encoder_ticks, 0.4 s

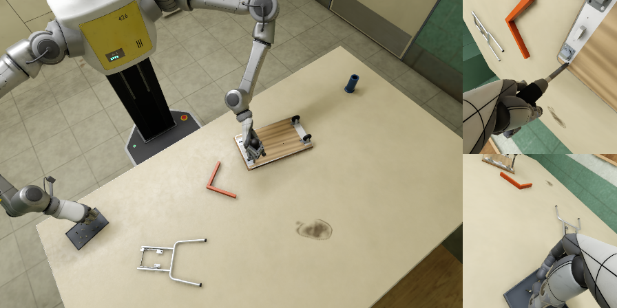R joints 27 85 -63 89 -49 30 118, 510 -454 815, -9 4 -100, 76 64 -4, 0, tips 18 40 122, 19 62 124, 7 47 80, -11 44 71. L joints 78 58 -118 104 -12 -47 26, 729 260 907, 83 48 -29, -32 83 45, 0, tips 25 -81 122, 25 -85 104, 5 -60 91, -13 -48 83. Torso joints 736. Base. Camera 1122 -135 1894, -41 23 -88, 57 82 -5
2356,3016,1328,3055,1491,2392,3391,0,18,40,122,19,62,124,7,47,80,-11,44,71,2937,2710,706,3228,1911,1515,2349,0,25,-81,122,25,-85,104,5,-60,91,-13,-48,83,736,0,0,2048

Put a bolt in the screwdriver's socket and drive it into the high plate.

2356,3016,1328,3056,1491,2392,3391,0,18,39,122,19,62,124,7,47,80,-11,44,71,2935,2711,708,3225,1910,1520,2351,0,29,-95,110,25,-79,103,5,-59,89,-13,-48,80,736,0,0,2048
